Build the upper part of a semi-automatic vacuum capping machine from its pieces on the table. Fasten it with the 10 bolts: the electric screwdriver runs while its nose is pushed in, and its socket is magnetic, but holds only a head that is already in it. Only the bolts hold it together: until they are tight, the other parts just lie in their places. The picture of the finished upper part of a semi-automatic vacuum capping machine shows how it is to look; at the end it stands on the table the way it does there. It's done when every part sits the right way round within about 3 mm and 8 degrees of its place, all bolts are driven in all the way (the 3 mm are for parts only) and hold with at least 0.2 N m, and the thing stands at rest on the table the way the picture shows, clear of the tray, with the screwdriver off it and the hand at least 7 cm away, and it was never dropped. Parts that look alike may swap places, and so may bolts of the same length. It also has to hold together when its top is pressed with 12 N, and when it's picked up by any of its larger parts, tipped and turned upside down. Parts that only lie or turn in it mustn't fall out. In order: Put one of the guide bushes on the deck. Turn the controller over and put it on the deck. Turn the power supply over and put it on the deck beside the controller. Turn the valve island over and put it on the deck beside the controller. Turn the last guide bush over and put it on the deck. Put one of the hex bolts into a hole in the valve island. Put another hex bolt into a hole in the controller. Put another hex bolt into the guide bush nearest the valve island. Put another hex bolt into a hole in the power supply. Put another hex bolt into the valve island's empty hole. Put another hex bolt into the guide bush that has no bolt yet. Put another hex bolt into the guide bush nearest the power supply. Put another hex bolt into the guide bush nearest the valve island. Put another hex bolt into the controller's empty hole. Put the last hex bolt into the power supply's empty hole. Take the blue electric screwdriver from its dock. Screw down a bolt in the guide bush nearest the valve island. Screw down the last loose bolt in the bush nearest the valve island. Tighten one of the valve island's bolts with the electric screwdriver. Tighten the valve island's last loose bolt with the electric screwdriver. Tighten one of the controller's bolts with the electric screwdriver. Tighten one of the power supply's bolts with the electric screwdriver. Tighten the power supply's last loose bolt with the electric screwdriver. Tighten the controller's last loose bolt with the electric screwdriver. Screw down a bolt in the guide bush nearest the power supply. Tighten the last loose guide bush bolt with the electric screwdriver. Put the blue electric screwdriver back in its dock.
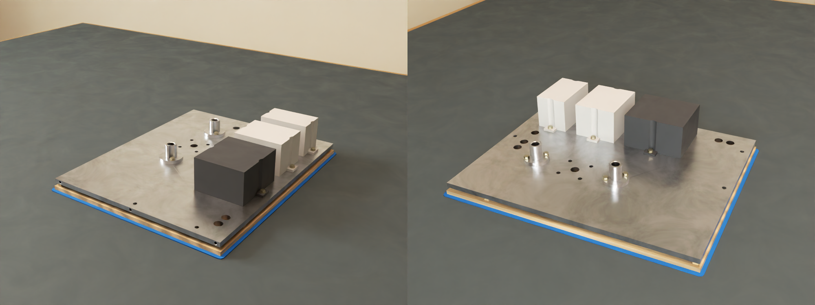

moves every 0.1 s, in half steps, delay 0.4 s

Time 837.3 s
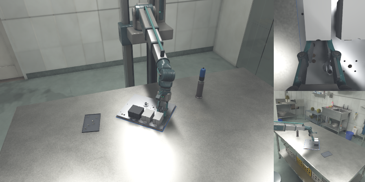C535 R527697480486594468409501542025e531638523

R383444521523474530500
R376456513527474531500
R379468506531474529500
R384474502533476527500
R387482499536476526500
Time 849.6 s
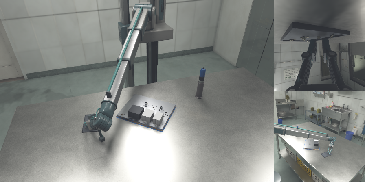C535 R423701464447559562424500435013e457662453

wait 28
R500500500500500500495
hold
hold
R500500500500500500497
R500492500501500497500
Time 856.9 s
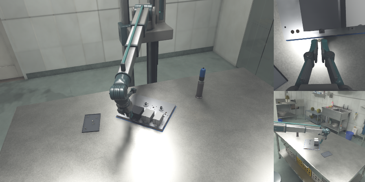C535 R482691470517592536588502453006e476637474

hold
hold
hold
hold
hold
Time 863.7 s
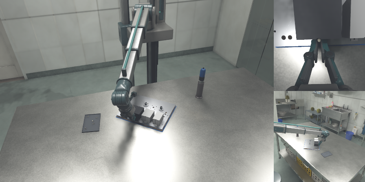C535 R484699472519590539590500456006e477643474

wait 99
R500500500500500500506
hold
hold
hold
R500500500500500500512
R498486494499502503500
R494468487498504507500
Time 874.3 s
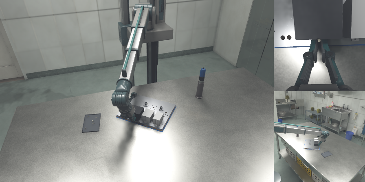C535 R484699472519590539590500456012e477644474

R483454482497508516500
R475452481495514527500
R466460486493520534500
R459466493490524539500
R454476501490526539500
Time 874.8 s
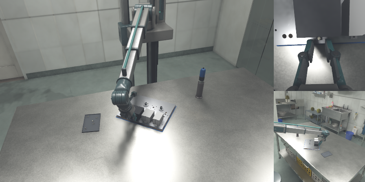C535 R483695471517591538589503454024e477640473

R453482506490526539500
R454486507490526539500
R455488509488526540500
R455490509488524540500
R455492511488524540500
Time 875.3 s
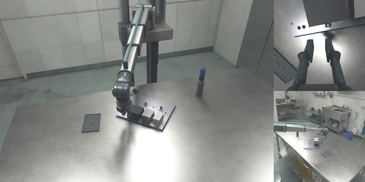C535 R475688469498595531577521440024e479632476

R455494511486524541500
R458496512485524541500
R458496514484522539500
R458496514484522539500
R458498514481522538500
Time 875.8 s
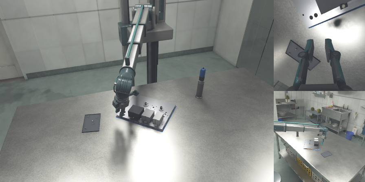C535 R466686471476594526557535425024e482630481

R458500514480522539500
R457502515478520539500
R457502515478518539500
R455500516478518539500
R453498516475516538500
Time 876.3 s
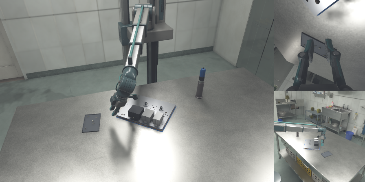C535 R457686474455587520533537413024e485633487

R451500517475516538500
R449504518473514537500
R448506516473514537500
R446508516473512537500
R447518518473510537500
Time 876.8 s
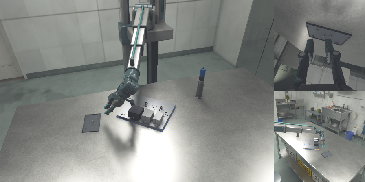C535 R448686478434574513512528405024e487639494

R449528518474508534500
R458538514477504531500
R470544510481502525500
R483546506488500519500
R492544503
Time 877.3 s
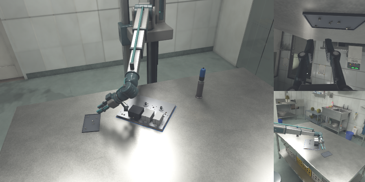C535 R437689481418557507498509400024e486650501

R498534501
hold
hold
hold
hold
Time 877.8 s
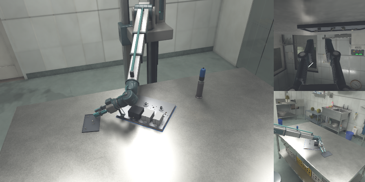C535 R433698482411546503497500400024e485663504

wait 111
R500500500500500500488
R500506500
R500516500
R500522500
R500520500
R500514500
hold
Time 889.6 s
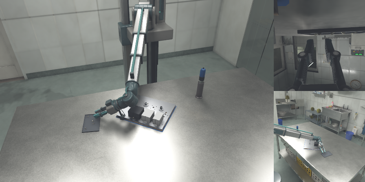C535 R433699482412547503497500400016e485665504

hold
hold
R501500497
hold
hold
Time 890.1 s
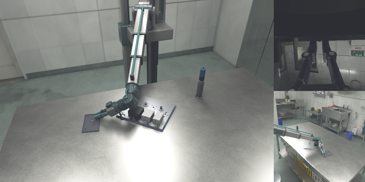C535 R433703482412547503497500400012e485667504

R500500500
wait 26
R500500500500500500495
hold
hold
hold
hold
hold
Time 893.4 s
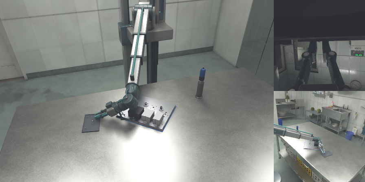C535 R433703482412547503497500400012e485667504

R500494500
R500474500499502498500
R507450502497502492500
R527430504495502485500
R551424508496500476500
R579430509497498467500
R598444509499496460500
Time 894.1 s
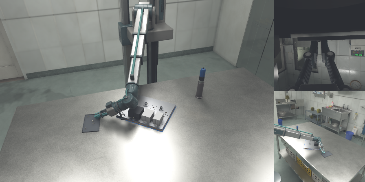C535 R433701482412547503497500400007e485664504

R604460508501494455500
R605470510503494454500
R603478509503492454500
R601484510503492454500
R598486509503490454500
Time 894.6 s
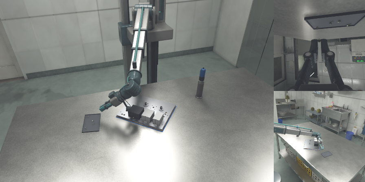C535 R446687484423564501497498400007e492642507

R596490509505490454500
R596492507505488454500
R594496508505488454500
R594498508505486454500
R594500508505486454500
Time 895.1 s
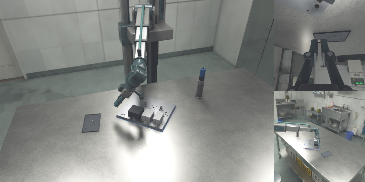C535 R467682486447585499503501400007e498629511

R594502510503486454500
R594504510504484456500
R597508511504484456500
R597512511506484456500
R599520512507484458500
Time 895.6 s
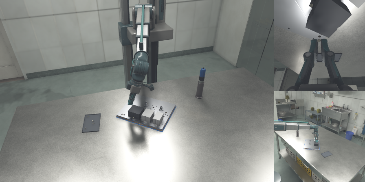C535 R487681487477597499513502401007e500623513

R598528513507484459500
R589536512508486463500
R573542511508488468500
R554544509509492476500
R539546508507494483500
